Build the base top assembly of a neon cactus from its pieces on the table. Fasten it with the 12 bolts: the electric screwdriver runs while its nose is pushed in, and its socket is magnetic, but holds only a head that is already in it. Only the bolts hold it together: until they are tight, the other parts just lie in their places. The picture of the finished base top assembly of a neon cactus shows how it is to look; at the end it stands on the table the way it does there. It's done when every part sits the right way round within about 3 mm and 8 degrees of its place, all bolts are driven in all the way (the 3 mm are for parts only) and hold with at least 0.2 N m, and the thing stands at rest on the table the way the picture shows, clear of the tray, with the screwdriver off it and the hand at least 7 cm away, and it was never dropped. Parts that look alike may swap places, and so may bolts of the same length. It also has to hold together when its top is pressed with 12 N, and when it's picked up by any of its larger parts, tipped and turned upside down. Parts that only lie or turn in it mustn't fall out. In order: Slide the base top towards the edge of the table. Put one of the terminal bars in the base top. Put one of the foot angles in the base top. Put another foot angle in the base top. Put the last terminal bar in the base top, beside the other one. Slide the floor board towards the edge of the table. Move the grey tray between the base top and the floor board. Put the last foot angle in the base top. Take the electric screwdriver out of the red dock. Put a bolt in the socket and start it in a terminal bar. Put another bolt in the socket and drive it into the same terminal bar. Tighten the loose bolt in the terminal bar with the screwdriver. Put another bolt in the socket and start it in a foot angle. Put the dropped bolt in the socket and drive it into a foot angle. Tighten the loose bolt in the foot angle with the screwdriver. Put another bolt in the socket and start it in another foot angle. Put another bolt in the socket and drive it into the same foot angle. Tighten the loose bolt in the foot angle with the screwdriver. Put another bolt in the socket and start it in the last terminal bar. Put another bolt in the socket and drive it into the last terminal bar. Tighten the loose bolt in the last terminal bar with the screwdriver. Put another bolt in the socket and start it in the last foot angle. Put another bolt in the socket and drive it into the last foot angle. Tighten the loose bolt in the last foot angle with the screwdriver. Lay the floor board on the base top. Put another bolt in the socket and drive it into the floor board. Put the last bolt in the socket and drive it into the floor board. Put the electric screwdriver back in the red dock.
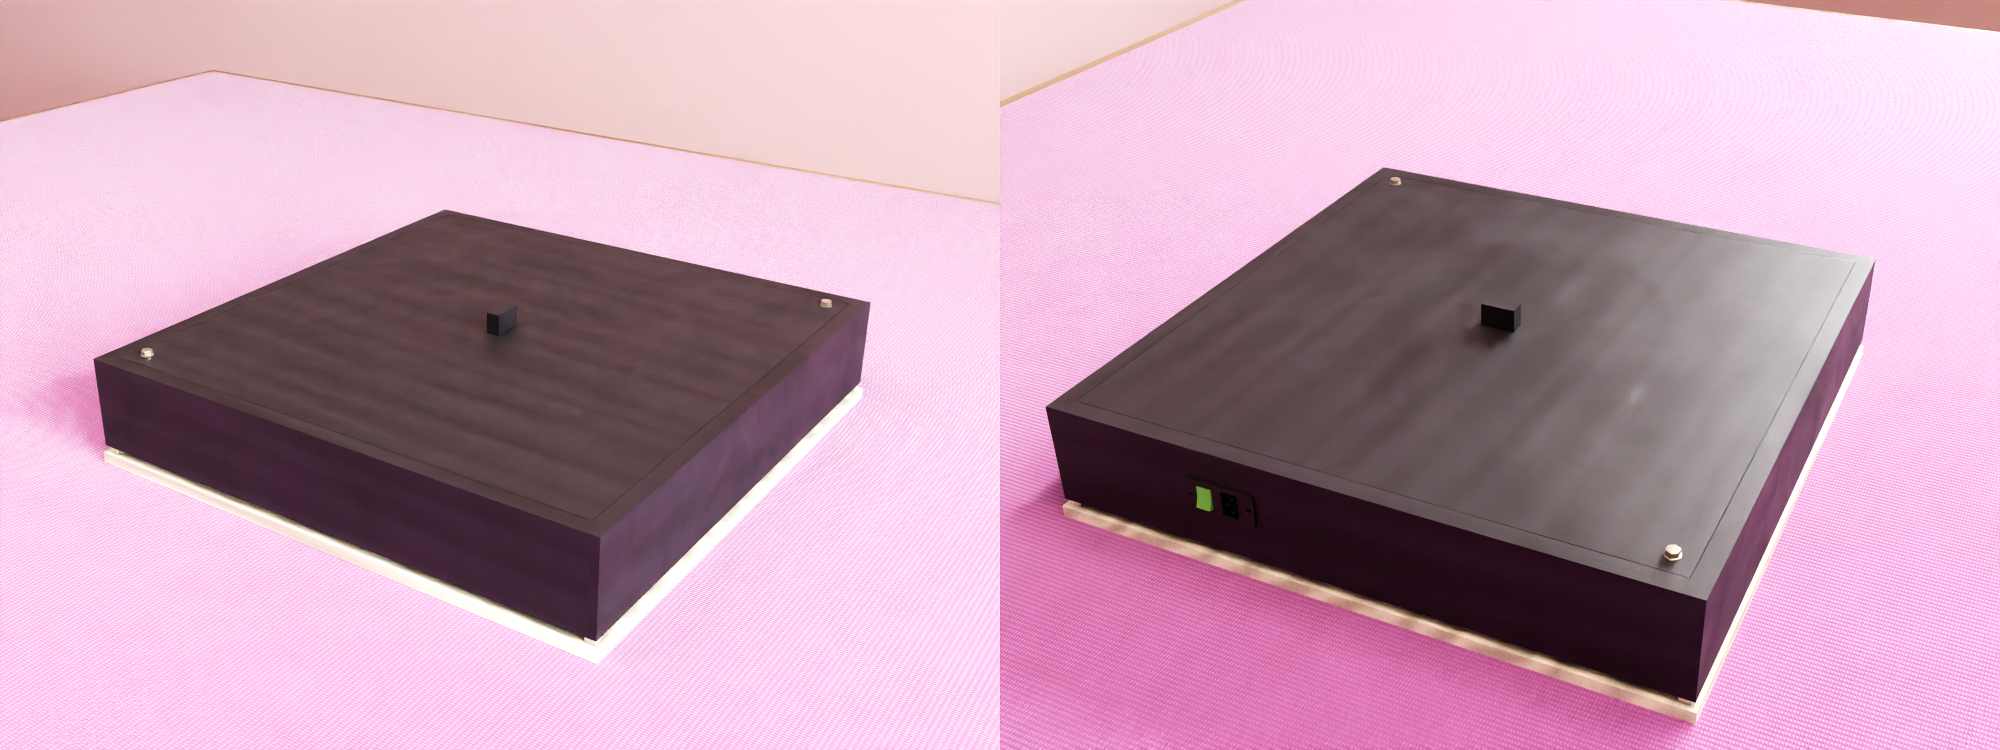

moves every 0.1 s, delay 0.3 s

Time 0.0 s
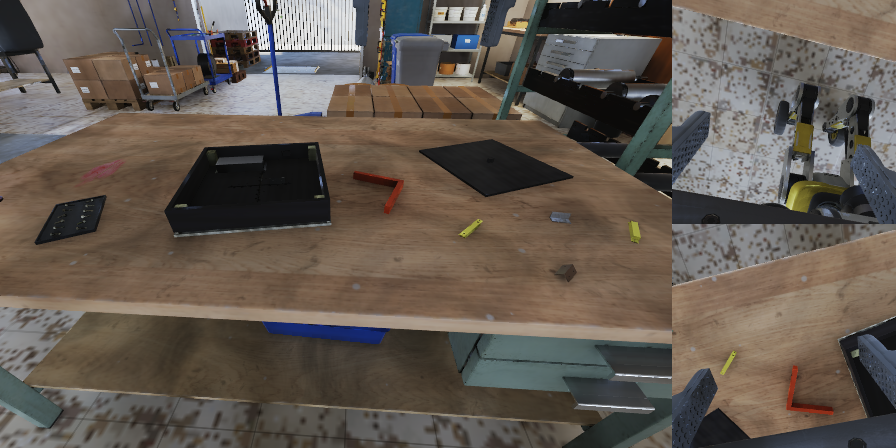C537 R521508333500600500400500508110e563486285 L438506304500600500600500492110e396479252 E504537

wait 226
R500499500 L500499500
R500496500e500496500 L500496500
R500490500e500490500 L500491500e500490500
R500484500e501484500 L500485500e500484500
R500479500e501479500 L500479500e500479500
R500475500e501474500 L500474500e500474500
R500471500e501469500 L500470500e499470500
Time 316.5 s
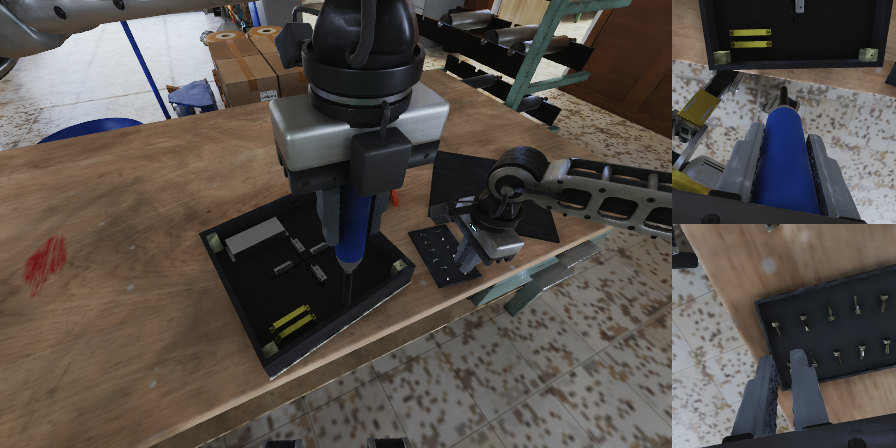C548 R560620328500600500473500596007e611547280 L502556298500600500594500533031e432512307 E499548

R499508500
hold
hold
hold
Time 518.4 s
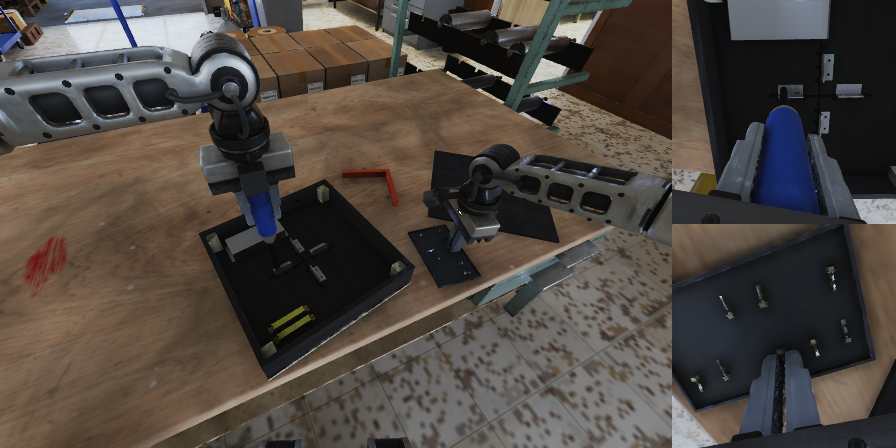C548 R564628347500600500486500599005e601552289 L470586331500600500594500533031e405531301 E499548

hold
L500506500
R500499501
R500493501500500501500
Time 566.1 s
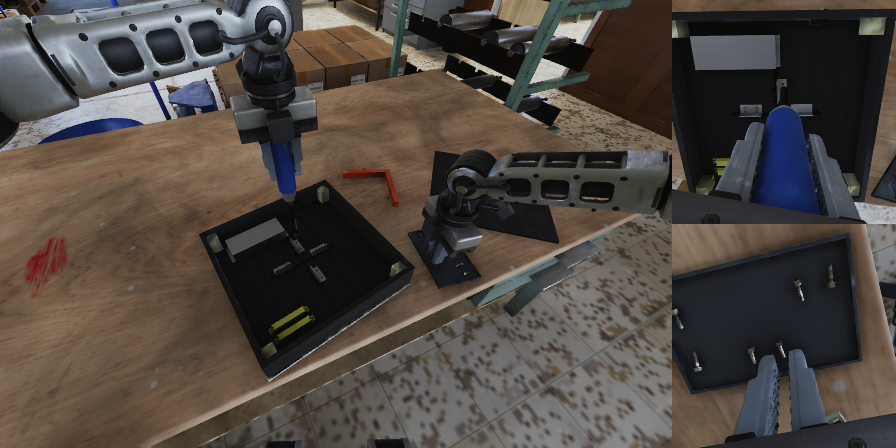C548 R551625338500600500525500403010e600541293 L478578349500600500594500533031e419526306 E499548

R499506501 L499509500
R500506500 L499509500
R500505500 L499507500
R499504499 L499505500
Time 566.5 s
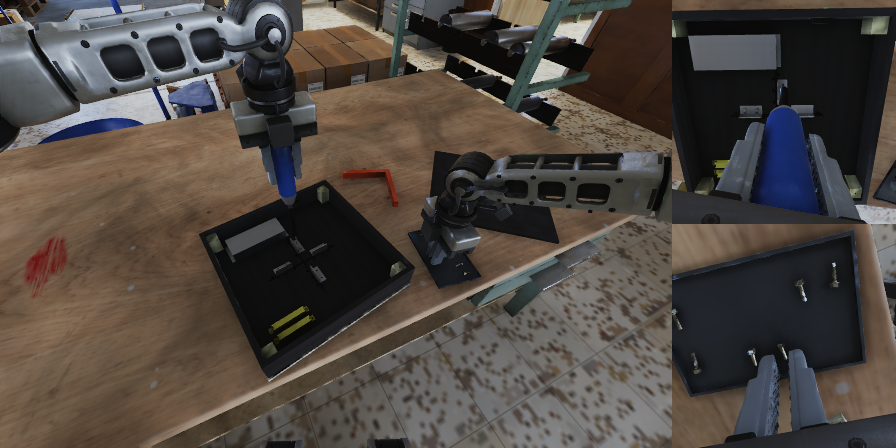C548 R551626338500600500525500403010e599542293 L478581348500600500594500533031e419528306 E499548

R499503499 L500504500
L500503500
L500504500
hold
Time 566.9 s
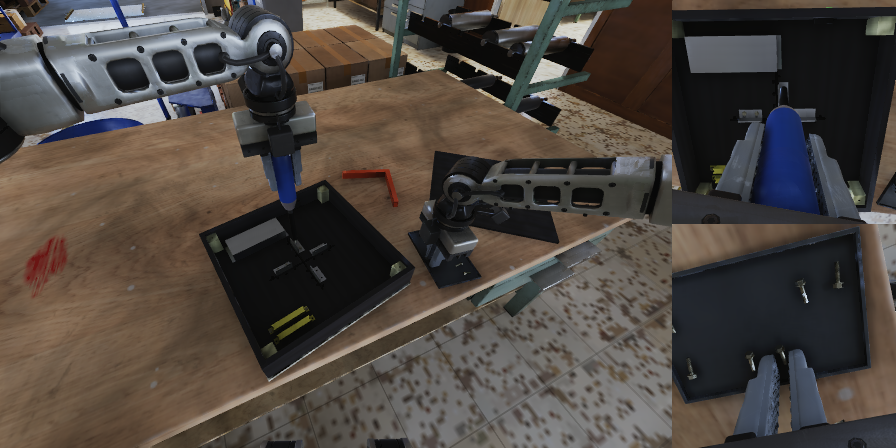C548 R551628338500600500525500403009e599543293 L477583349500600500594500533031e419529306 E499548

R500501500500500500503
R500501500500500500503
R500501500500500500503
R500501500500500500495
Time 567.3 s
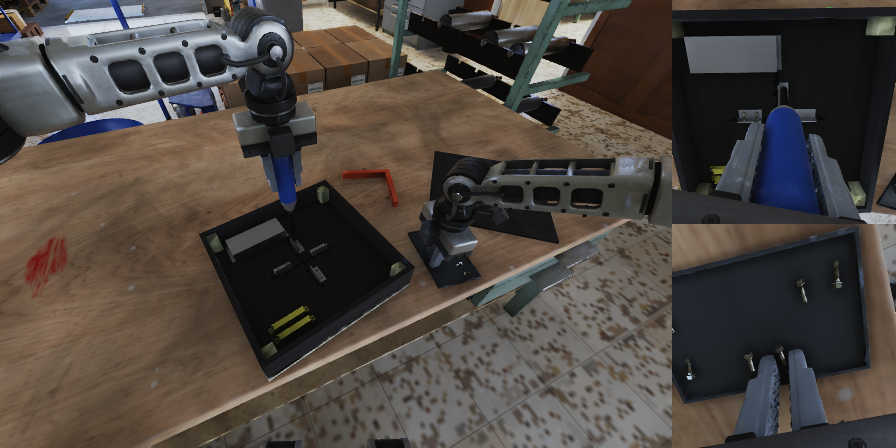C548 R551628338500600500525500403009e599543294 L477583349500600500594500533031e419529307 E499548

hold
hold
hold
hold
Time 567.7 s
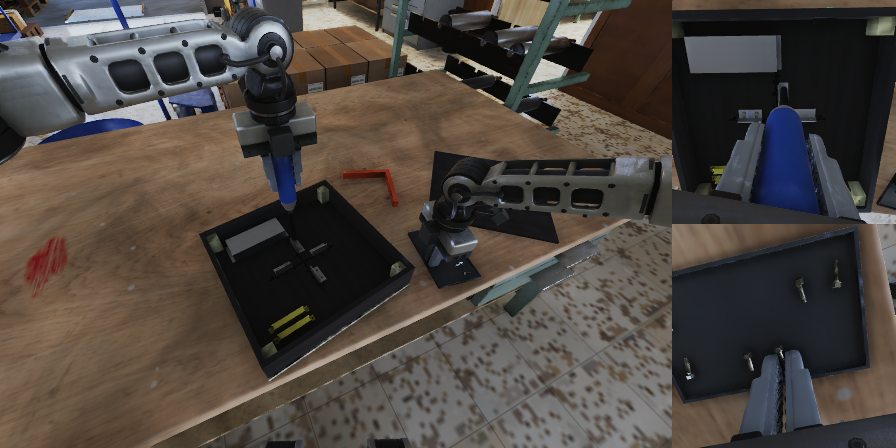C548 R551628338500600500525500403005e599543294 L477583349500600500594500533031e419529307 E499548

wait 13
L500502500
L500500499
L500498499
L500497499
hold
L501498500
L501502500
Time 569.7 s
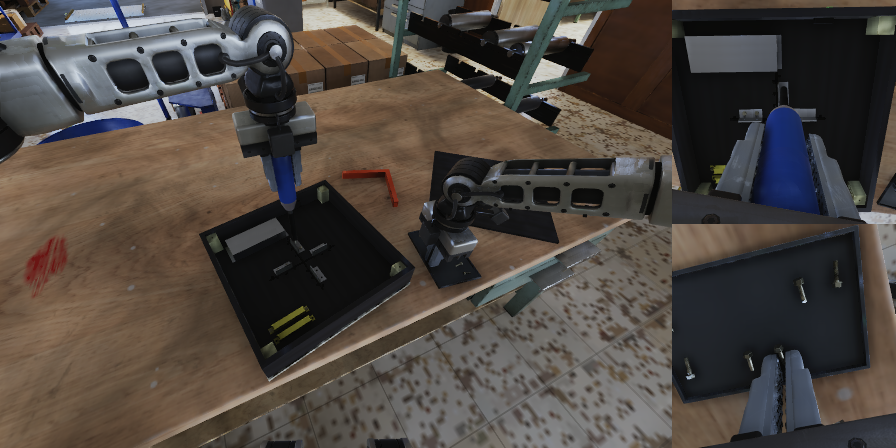C548 R551628338500600500525500403005e599543293 L477583348500600500594500533031e419529306 E499548

L500504501
L500503501
L500504500
hold
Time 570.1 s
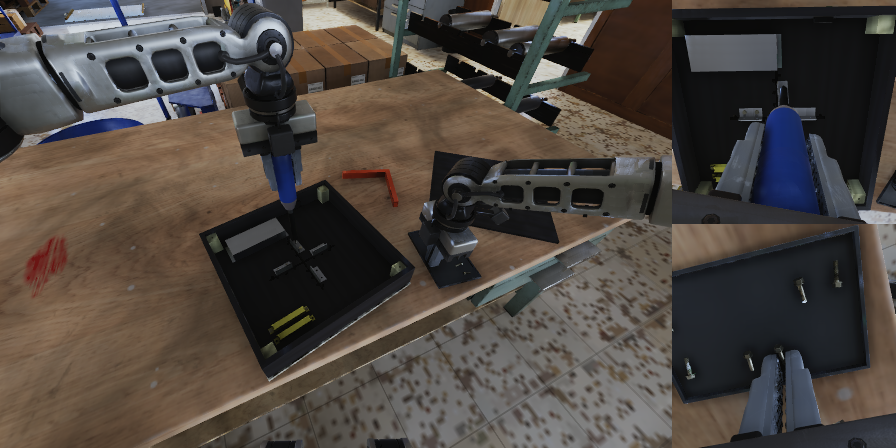C548 R551628338500600500525500403005e599543293 L478583348500600500594500533031e419529307 E499548

hold
hold
hold
hold
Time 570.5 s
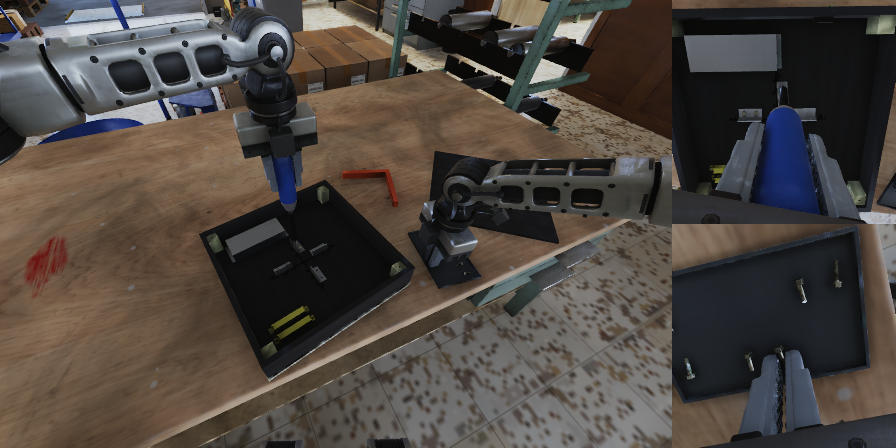C548 R551628338500600500525500403005e599543294 L478583348500600500594500533031e419529307 E499548

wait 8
L500501501
L500499501
L500498500
L500496500
hold
L500499500
L500502500
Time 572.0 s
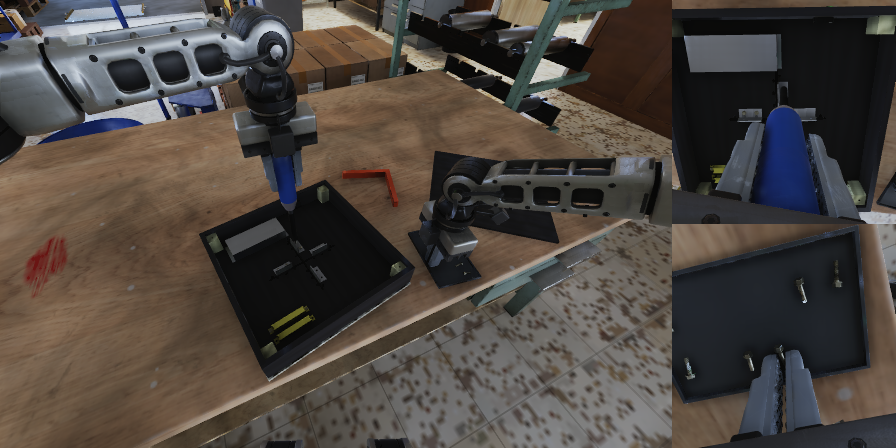C548 R551628338500600500525500403005e599543293 L478582348500600500594500533031e419529306 E499548

L500504500
L500504500
L500503500
hold
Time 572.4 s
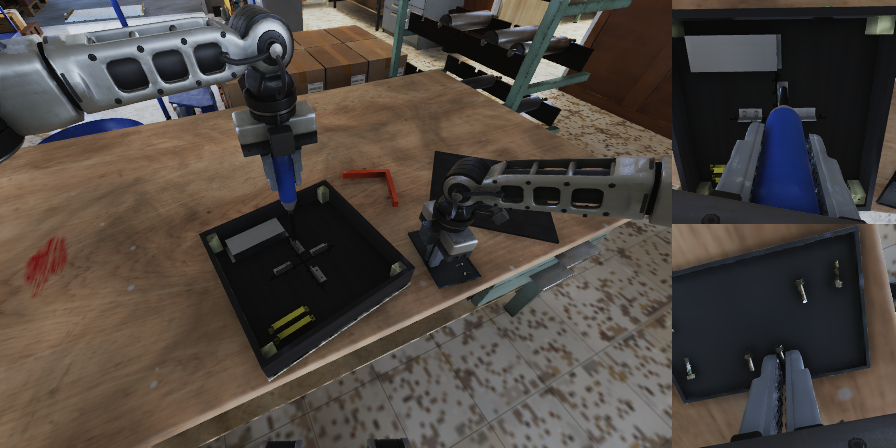C548 R551628338500600500525500403005e599543293 L478584348500600500594500533031e419529306 E499548

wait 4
L500500500
L500503500
L500506500
L500506500
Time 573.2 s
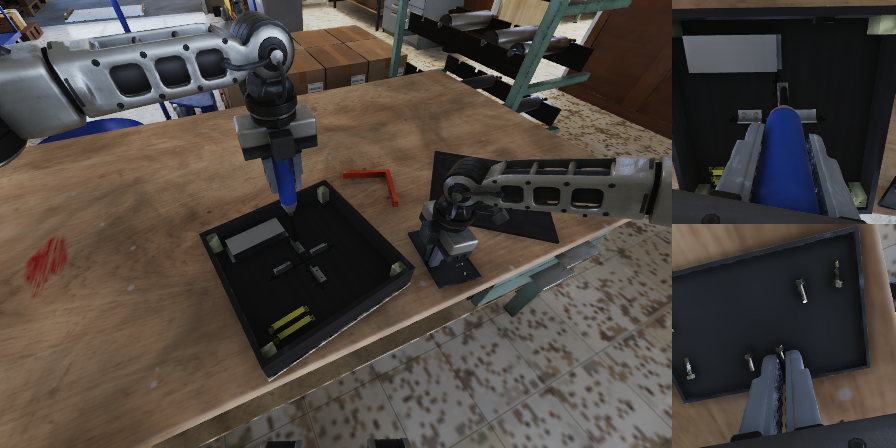C548 R551628338500600500525500403005e599543293 L478584348500600500594500533031e419530306 E499548

L500507500
hold
hold
L500505500
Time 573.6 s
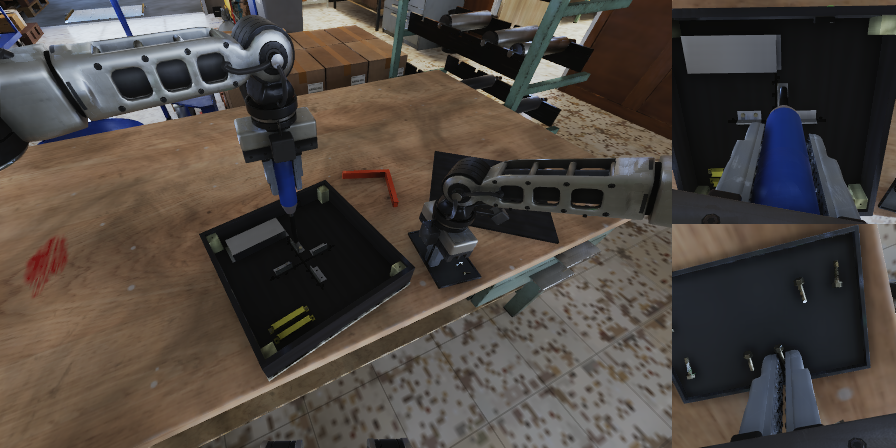C548 R551628338500600500525500403005e599543294 L478586348500600500594500533031e419530307 E499548

hold
L500506500
R501501501 L500507500
R503501501
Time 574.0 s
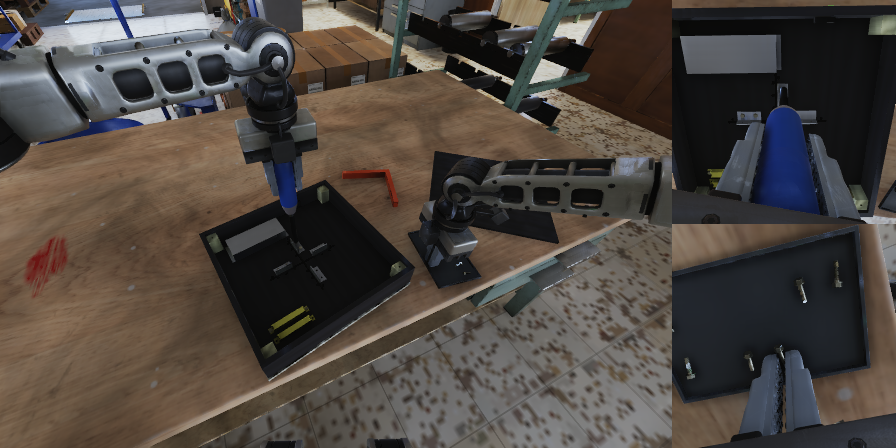C548 R551628338500600500525500403005e599543294 L478586349500600500594500533031e419530307 E499548

R504501501
R504501501 L500506500
R504501501 L500507500
hold
